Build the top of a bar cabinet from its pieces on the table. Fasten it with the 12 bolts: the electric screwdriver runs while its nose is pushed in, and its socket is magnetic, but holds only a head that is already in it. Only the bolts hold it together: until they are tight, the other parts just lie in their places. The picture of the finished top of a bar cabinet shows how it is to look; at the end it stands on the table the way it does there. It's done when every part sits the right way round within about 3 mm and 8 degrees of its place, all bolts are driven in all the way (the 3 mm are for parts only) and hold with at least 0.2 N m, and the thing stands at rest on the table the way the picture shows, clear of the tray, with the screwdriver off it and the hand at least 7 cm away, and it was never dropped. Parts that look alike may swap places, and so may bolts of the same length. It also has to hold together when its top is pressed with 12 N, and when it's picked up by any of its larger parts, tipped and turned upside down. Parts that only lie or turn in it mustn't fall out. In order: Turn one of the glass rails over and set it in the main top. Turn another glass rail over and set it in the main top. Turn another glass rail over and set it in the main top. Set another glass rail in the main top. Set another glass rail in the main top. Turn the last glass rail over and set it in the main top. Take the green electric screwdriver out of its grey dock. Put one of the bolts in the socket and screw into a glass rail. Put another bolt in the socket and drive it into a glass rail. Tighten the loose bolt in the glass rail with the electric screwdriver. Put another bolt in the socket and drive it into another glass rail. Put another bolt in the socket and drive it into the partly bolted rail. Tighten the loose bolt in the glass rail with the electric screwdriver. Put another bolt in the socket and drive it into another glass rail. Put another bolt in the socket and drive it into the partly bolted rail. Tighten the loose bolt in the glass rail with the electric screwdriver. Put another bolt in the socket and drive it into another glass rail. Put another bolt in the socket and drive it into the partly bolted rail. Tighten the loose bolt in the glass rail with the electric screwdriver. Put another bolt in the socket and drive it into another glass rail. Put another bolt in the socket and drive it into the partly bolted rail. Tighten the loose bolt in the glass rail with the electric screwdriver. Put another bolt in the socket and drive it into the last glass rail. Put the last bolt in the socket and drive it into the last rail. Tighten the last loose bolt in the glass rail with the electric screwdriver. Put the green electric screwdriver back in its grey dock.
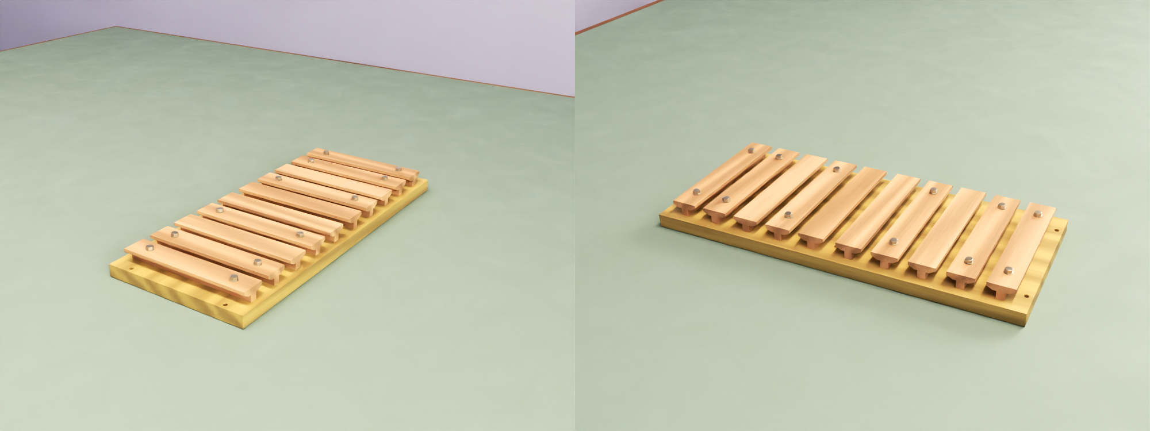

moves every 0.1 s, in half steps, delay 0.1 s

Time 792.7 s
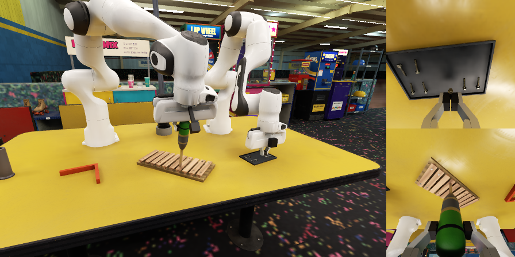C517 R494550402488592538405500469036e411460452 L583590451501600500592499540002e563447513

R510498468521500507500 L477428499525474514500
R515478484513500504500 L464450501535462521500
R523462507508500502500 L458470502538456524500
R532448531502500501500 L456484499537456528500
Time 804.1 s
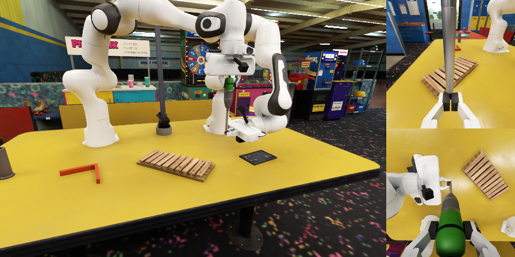C517 R537518445500600502405501470036e421453474 L537567445405512471470500595002e576452511

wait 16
R500504500
R497508501
R497512501
R498512499
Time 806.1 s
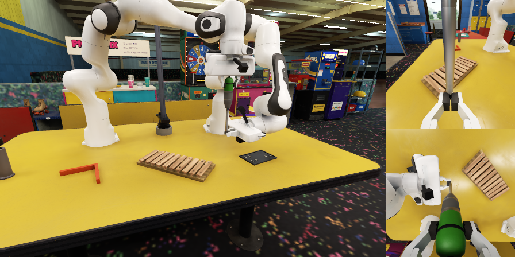C517 R537518445500600502405501470036e420453474 L536567445405512471470500596002e576452511

R500512500
hold
hold
hold
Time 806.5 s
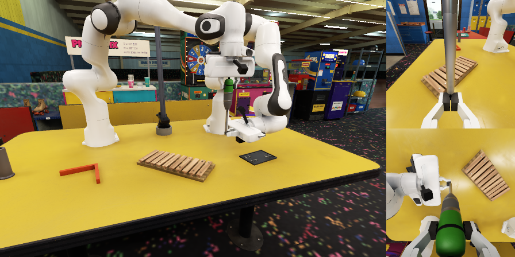C517 R537519445500600502405501469036e421453474 L536567445405512471471500596002e576452511

R500504500
R500502500 L500496500499500502505
R500500500
R500500500 L500498500500500500490
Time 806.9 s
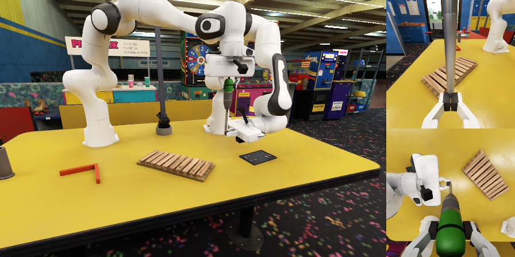C517 R536519445500600502405500469036e421454474 L537567445405511471470500596001e576453511

R500498500
hold
L500498500500500500505
R500500500
